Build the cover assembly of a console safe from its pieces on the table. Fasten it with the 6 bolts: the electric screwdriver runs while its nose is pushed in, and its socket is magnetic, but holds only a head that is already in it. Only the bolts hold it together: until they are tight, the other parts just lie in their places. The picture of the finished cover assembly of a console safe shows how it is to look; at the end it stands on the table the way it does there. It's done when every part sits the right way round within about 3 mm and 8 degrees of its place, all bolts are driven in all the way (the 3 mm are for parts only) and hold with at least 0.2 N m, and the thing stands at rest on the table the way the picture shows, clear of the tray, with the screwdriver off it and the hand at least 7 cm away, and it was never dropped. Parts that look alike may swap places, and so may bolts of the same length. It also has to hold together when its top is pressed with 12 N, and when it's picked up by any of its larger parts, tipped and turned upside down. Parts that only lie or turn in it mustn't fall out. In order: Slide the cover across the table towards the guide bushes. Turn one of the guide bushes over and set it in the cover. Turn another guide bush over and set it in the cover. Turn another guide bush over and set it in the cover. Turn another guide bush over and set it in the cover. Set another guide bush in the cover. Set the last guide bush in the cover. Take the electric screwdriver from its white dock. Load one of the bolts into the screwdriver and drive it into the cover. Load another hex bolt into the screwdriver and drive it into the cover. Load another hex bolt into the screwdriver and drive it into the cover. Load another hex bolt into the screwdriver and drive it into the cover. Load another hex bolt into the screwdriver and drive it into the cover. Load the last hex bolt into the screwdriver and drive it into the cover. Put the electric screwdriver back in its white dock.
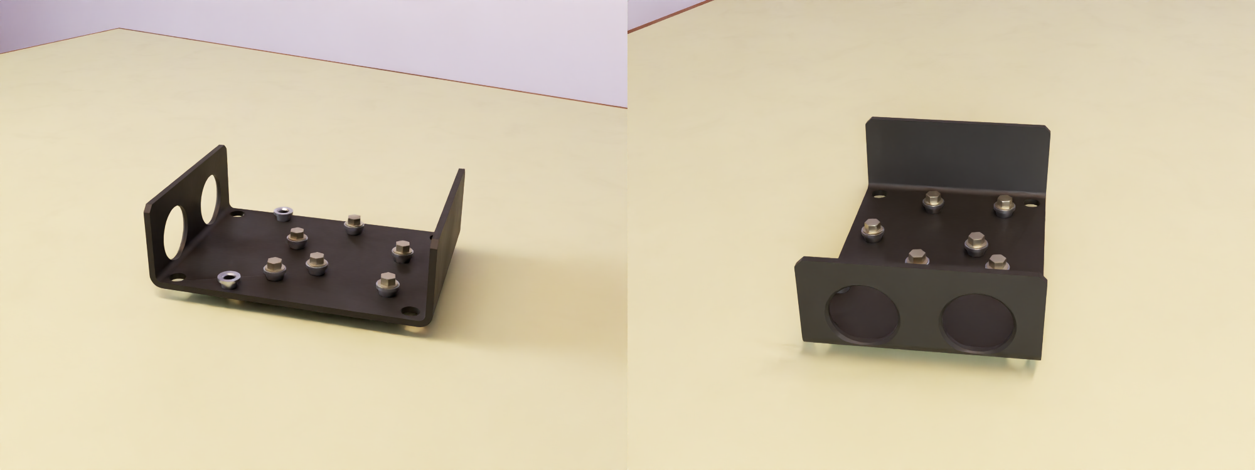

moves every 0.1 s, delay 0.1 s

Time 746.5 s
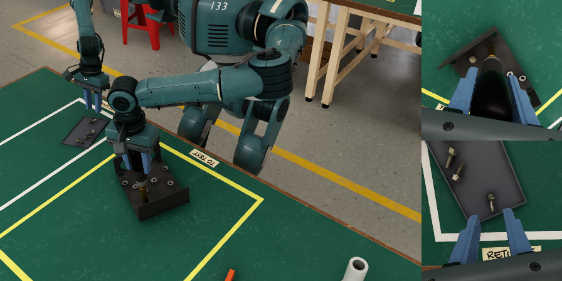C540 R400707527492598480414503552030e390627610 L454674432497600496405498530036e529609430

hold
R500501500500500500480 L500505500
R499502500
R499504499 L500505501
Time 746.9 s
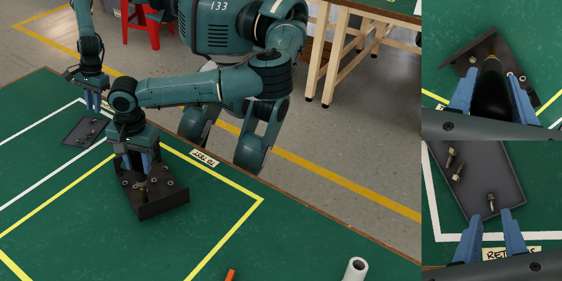C540 R400707527492598480414503552015e390627610 L454675432497600496405498530036e529609430

R499508497 L500505501
R499511497 L500506501
R498513496
R498513496
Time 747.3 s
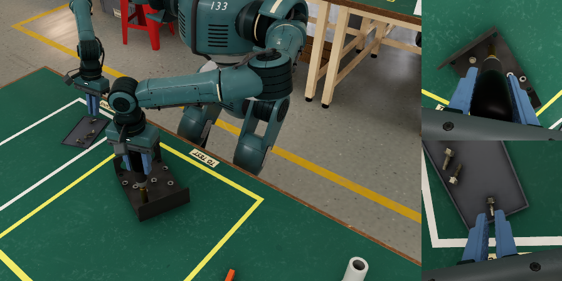C540 R399711526492598480414503552010e389628607 L454675432497600496405498530036e529610430

R498512497 L500505500
R499510497500500501500 L500506500
R499507498
R499506499
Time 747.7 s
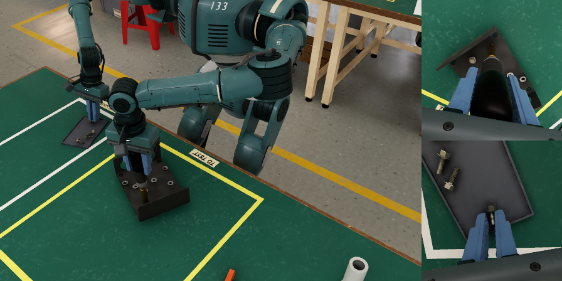C540 R398716525491598480414502552010e388630605 L454676432497600496405498530036e529610430

R499504500 L500505501
R500503500 L500506501
hold
hold
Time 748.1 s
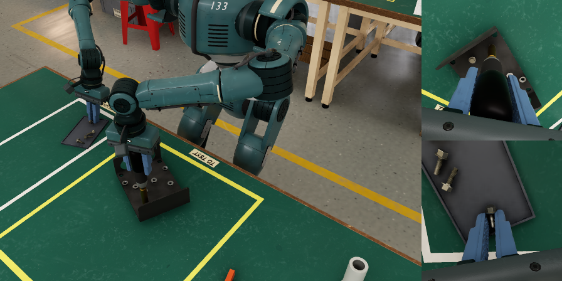C540 R398717525491598480414502552009e388630604 L454676432497600496405498530036e529610430

R500502500501500500490
L500506500
hold
hold
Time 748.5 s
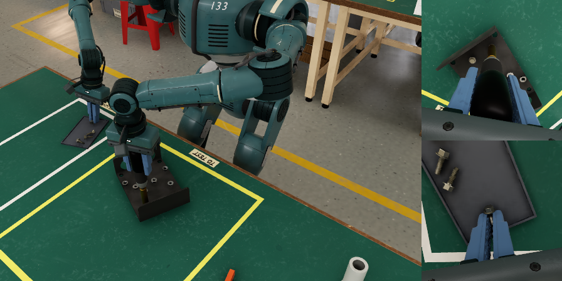C540 R399717524491598481414502552005e388630604 L454676432497600496405498530036e529610430

hold
R498502500500501500500
hold
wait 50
R499499501
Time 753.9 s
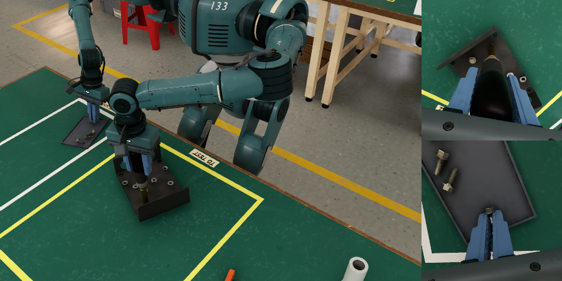C540 R399717524491598480415503552005e388630604 L454676432497600496405498530036e529610430

R499496501 L500504500
R500489499500499499500 L500500500
R501482498499498499500 L500494500
R502479496498496497500 L500485500
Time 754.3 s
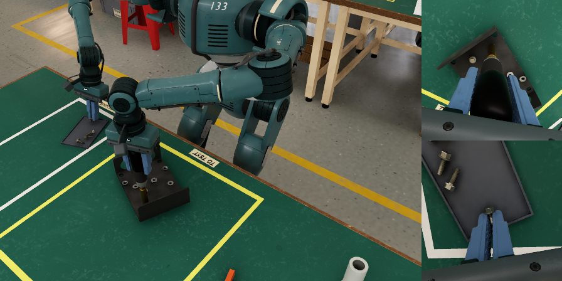C540 R399712524492598480414504551005e388629606 L454675432497600497405498530036e530610430

R505479492496491495500 L499474501
R509482486493486492500 L499465502
R511488481491481489500 L498463504
R512492477488478487500 L494465508
